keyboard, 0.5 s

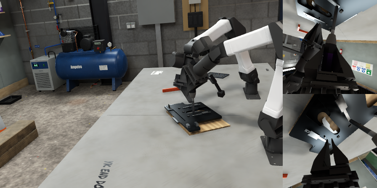R 191 474 1234, -27 94 -21, -26 -28 -93, 11. L 185 388 1149, -48 62 62, -79 0 -61, 31. Camera 540, -3 32 95, 100 10 0

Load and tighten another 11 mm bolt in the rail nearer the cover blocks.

R> r27 w70 i1 e4 x1 L> a5 r41 w6 i2 j1 x10
